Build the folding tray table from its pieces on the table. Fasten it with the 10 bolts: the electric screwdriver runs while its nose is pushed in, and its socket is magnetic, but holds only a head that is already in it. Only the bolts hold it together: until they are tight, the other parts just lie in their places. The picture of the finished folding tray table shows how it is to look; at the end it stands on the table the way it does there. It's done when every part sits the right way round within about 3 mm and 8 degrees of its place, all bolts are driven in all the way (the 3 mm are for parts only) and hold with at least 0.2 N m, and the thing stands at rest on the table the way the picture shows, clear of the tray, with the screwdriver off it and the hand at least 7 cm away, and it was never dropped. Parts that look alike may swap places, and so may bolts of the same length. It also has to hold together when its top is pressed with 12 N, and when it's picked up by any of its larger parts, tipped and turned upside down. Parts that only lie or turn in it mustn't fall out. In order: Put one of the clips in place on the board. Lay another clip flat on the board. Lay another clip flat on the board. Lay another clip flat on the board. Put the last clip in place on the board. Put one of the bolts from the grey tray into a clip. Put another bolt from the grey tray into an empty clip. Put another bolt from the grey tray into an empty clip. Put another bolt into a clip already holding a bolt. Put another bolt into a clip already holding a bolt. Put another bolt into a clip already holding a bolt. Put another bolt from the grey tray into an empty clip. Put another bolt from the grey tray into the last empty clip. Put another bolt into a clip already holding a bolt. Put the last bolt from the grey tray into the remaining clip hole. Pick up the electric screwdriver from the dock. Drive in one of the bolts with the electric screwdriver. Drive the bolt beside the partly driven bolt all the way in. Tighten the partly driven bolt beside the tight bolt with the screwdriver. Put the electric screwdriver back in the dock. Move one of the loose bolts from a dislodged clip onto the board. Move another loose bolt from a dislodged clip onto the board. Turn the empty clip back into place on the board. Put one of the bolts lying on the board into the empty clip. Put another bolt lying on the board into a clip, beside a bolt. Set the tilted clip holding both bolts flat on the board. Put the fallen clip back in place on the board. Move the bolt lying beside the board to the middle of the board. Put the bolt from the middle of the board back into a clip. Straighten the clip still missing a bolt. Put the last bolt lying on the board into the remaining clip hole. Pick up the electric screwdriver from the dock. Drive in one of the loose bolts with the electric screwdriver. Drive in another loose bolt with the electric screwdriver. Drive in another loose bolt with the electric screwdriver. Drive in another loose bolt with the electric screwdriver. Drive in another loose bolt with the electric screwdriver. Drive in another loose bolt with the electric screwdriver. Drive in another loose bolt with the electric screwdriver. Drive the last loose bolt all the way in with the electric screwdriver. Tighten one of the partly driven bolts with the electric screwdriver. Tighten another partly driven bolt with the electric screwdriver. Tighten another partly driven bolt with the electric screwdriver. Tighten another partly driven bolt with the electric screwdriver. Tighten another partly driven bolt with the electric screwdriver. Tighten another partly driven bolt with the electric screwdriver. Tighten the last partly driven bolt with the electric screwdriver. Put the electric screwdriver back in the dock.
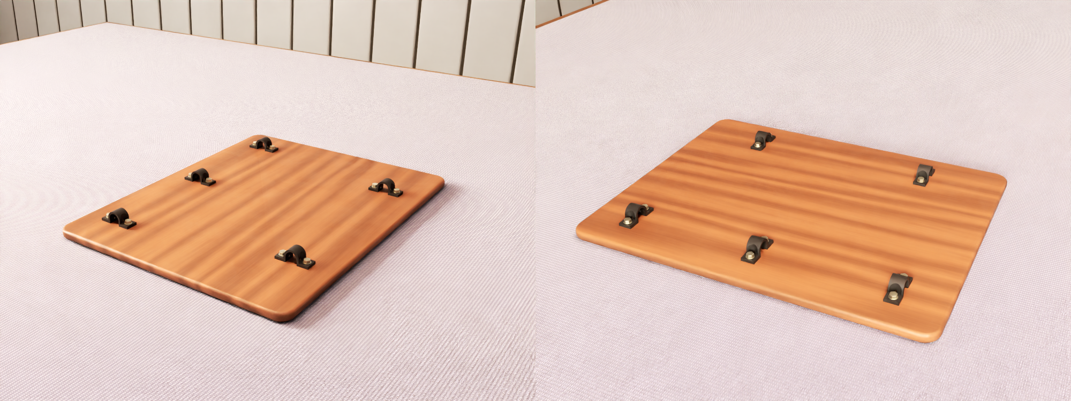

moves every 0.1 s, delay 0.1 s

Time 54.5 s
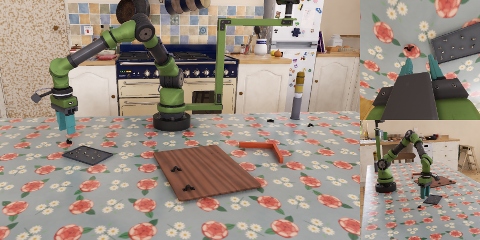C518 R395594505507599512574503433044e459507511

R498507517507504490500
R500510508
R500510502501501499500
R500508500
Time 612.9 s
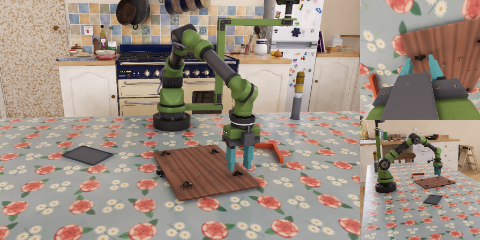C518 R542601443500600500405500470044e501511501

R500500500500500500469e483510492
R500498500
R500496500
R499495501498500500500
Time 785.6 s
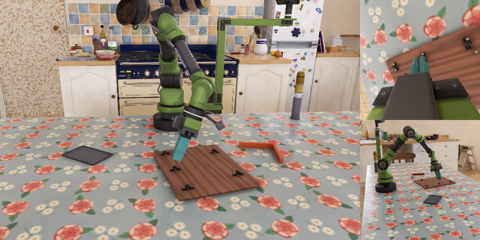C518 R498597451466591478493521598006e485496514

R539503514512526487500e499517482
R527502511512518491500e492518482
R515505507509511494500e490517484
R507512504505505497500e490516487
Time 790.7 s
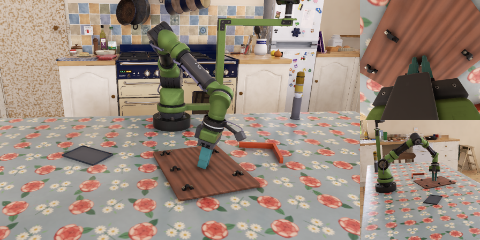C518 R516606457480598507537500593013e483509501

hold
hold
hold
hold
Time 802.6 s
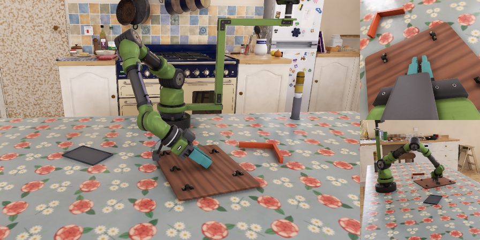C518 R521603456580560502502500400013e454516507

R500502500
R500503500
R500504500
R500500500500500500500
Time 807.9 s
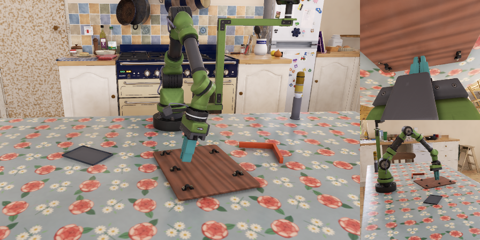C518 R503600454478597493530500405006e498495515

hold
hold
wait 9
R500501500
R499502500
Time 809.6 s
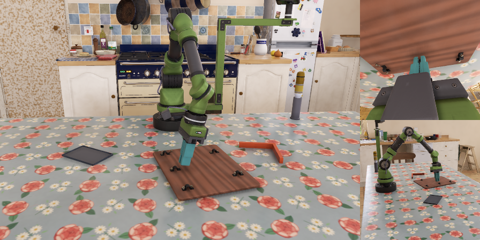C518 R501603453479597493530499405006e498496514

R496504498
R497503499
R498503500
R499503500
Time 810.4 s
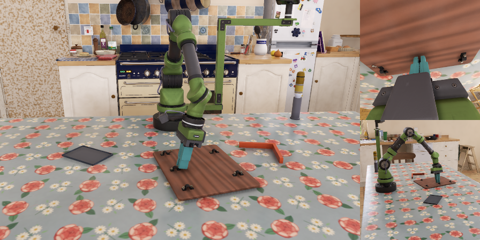C518 R500605453479597493530499405006e498497513

R500502500
R500502500
R500502500
R500502500
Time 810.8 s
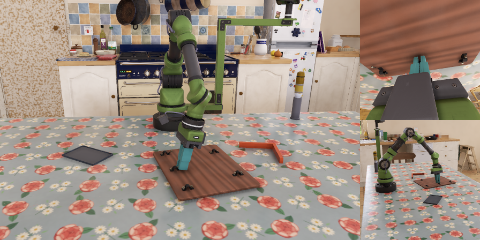C518 R500606453479597493530499405006e498497512

hold
hold
hold
hold
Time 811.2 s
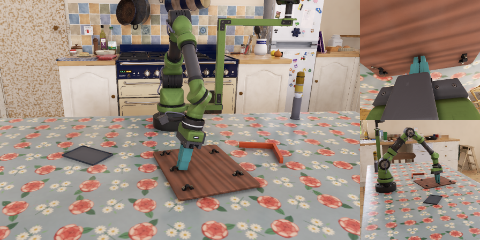C518 R500606453479597493530500405006e498497512

hold
hold
R500502500500500500515
R500502500500500500506
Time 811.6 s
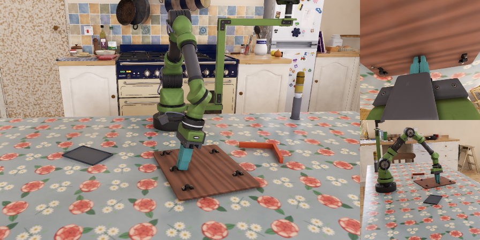C518 R500606453479597493530500405006e498497512

hold
hold
hold
hold
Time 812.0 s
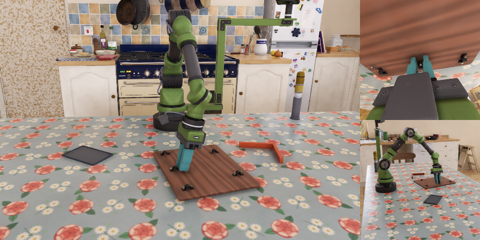C518 R500606453478597493530500405013e498497512

hold
hold
hold
hold
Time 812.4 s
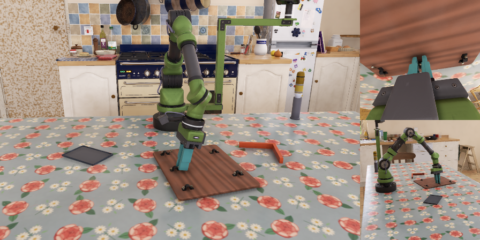C518 R500606453478597493530500405013e498497512

hold
hold
hold
hold
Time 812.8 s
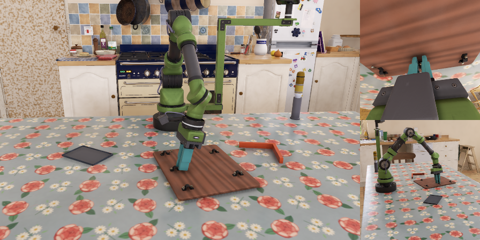C518 R500606453478597493530500405013e498497512

hold
hold
hold
hold
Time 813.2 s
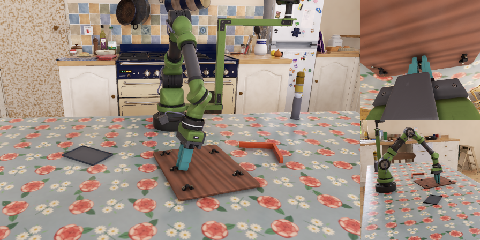C518 R500606453478597493530500405013e498497512

hold
hold
hold
hold
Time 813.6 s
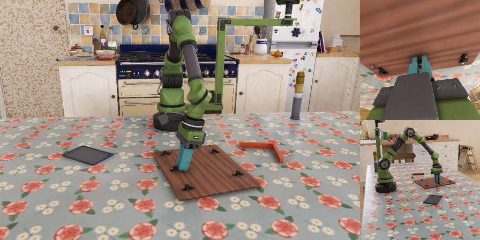C518 R500606453478597493530500405013e498497512

R500500500
R500498500
R500493500
R501490500
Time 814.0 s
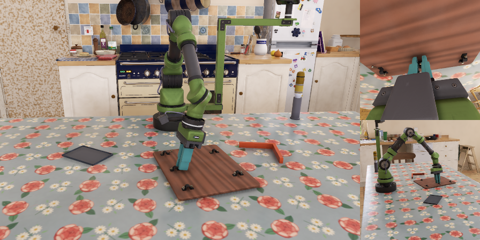C518 R500605453478597493530500405012e497497513

R501490500
R500492499
R500494499
R500495500
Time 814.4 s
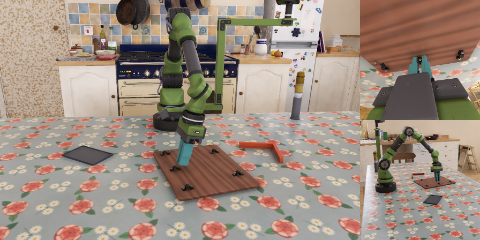C518 R500601453478597493530500405012e497495514

R500494503
R499495507
R497496517501500499500
R495498528
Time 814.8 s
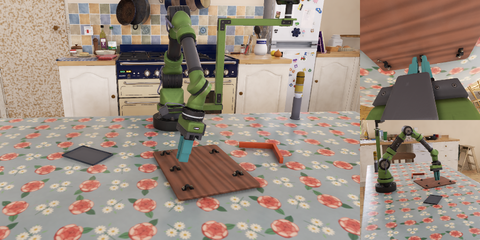C518 R499599456479598493530500405012e496493517

R494499538501500498500
R494500545501500498500
R494500543501500498500
R495500537501500498500
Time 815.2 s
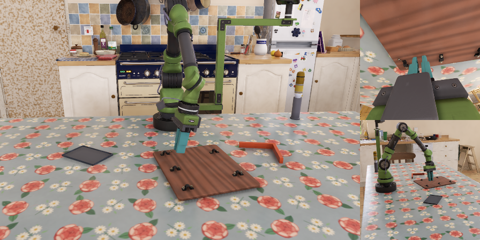C518 R498599471481598494531500405012e495487526

R497503525
R499505513
R500506505
R500505502
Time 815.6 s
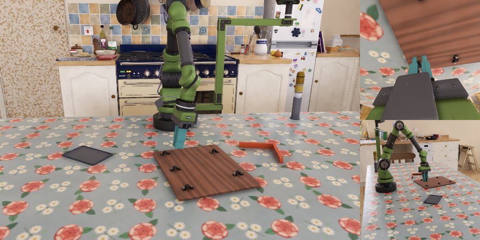C518 R497600480483598494531500405012e494484532

R500503501
hold
hold
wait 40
R499501500500501499530
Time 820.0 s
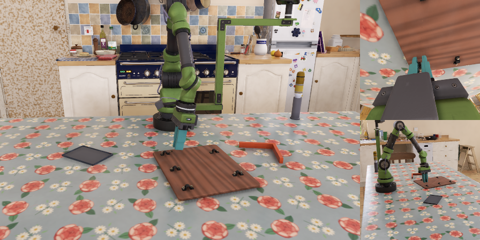C518 R497601481483598494530500405012e494484531

R499501499500502499500
R499501499499506499500
R499500498499512498500
R497500498498520497500
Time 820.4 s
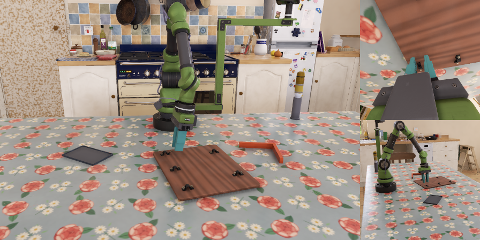C518 R496602480484599495521499402038e493485531

R494499496497529496500
R493499495497536495500
R491500495497540494500
R491501495498541494500
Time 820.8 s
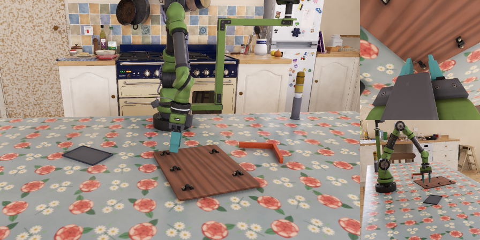C518 R493601479490599497472494404042e493485530

R491500494498542495500
R491500494499541495500
R492500495499539495500
R492500496499534496500
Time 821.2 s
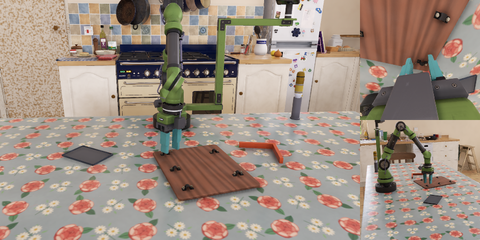C518 R490602476496600500427496432042e492486529

R494500497500526497500
R496500498501518498500
R497500499500510499500
R499500500500504499500
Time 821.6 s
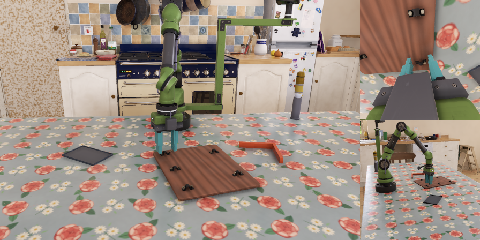C518 R487601475500600500407500463042e491486527

R500500500500501500500
R500500500
hold
hold
hold
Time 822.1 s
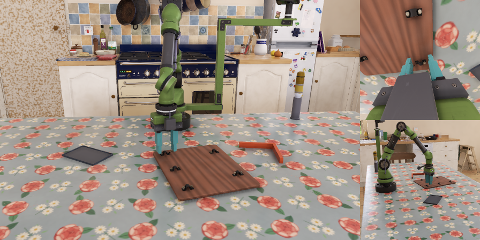C518 R487601475500600500407500464042e491486527

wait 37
R500501501
R499502502
R499504504
R499504504
R499504503
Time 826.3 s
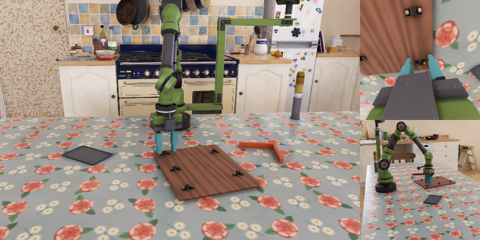C518 R487602476500600500407500464042e491486527

R500503502
R500503502
R500502501
R500502500
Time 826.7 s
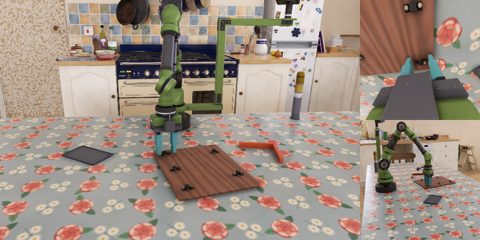C518 R487604477500600500407500464042e491487527

R500502499
R500502500
R500502500
R500502500
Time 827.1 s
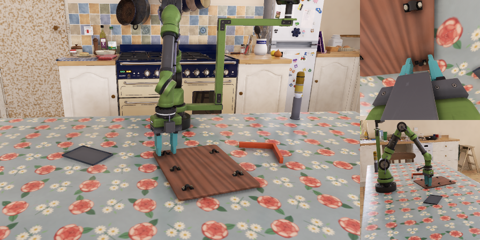C518 R487605477500600500407500464042e491487526

R500502500
R500502500
hold
R500502500
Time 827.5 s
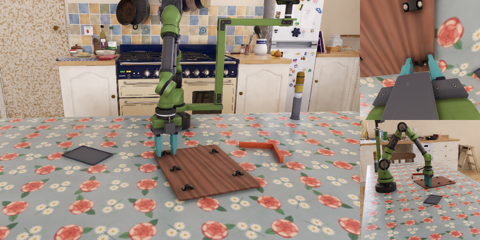C518 R487606477500600500407500464042e491487526

R500502500
R500502500
R500502500
hold
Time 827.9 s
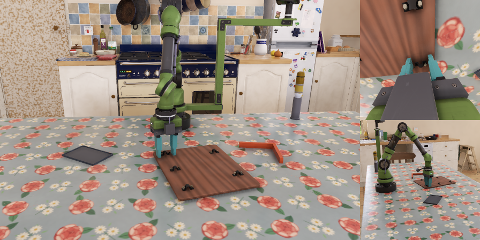C518 R487606477500600500407500464042e491488525

R500502500
hold
R500500500
hold
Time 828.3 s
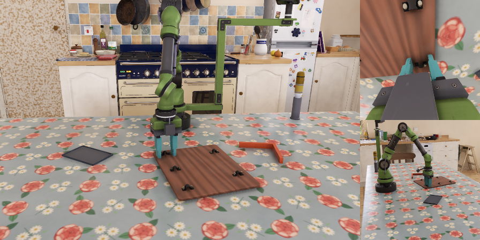C518 R487607477500600500407500464042e491488525

hold
hold
hold
R500500500500500500480
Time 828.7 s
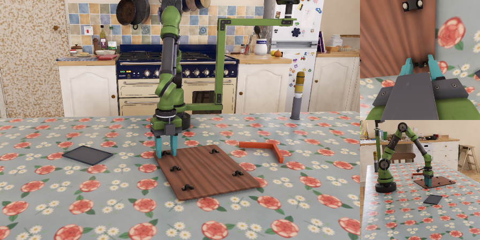C518 R487607477500600500407500464042e491488525

hold
hold
hold
hold
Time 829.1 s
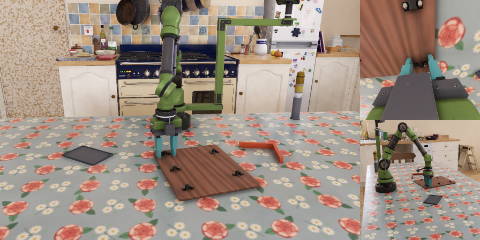C518 R487607477500600500407500464033e491488525

hold
hold
hold
hold
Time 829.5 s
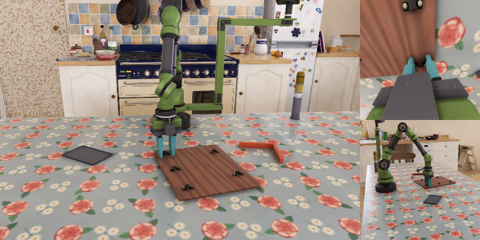C518 R487607477500600500407500464032e491488525

hold
hold
hold
hold
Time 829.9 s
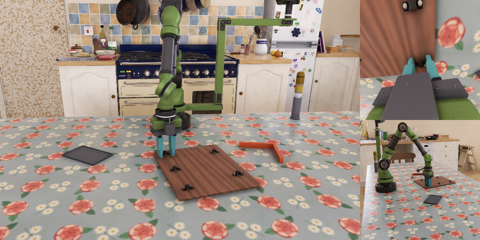C518 R487607477500600500407500464032e491488525

hold
hold
hold
R500500500
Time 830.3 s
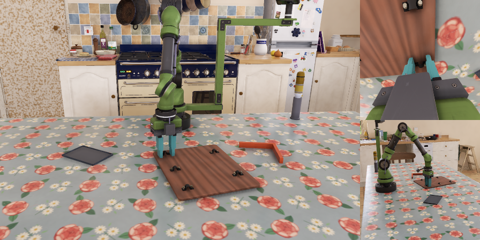C518 R487607477500600500407500464032e491488525

R500498500
R500496500
R500494500
R500494499500501500500
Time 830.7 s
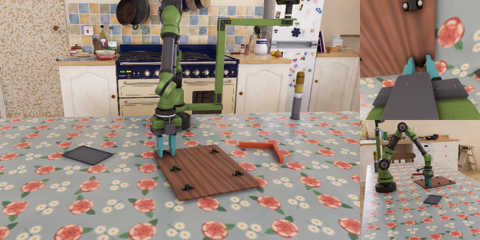C518 R487605477500600500407500464032e491487526

R501496497500502500500
R502498495500503500500
R502499494500504500500
R502499495
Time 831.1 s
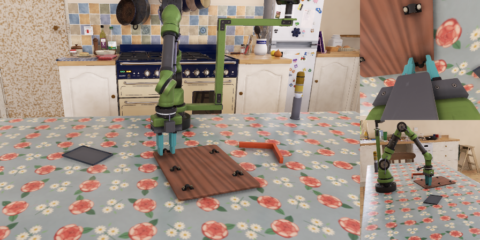C518 R487604476500600500406500466032e491487526

R501500496500502500500
hold
R500500499
hold
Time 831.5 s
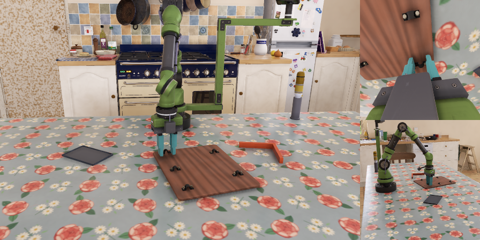C518 R488604474500600500405500469032e492487525

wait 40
R499501503
R498501505
R498501504
R499501503
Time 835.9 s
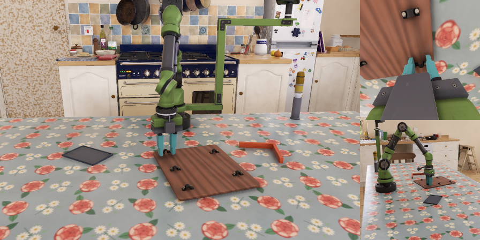C518 R487604476500600500405500469032e491487526

R500502502
R500502501
R500502500
R500502500
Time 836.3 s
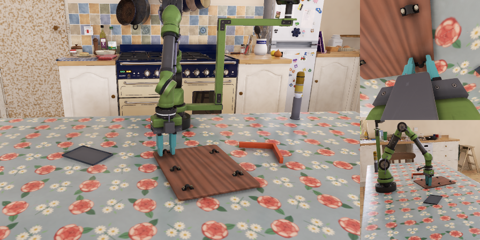C518 R487605476500600500405500469032e491487526

R500502500
R500502500
R500502500
hold
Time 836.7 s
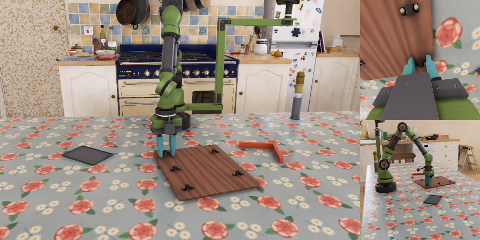C518 R487606476500600500405500469032e491488525

R500501500
R500502500
R500502500
R500502500
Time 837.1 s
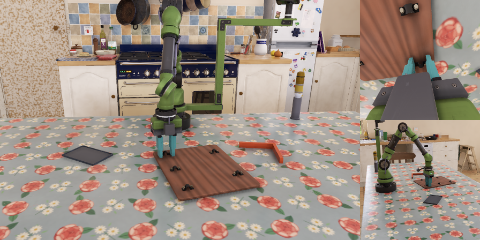C518 R487606476500600500405500469032e491488524

R500502500
R500502500
R500500500
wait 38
R500500500500500500515
R500500500500500500510
hold
hold
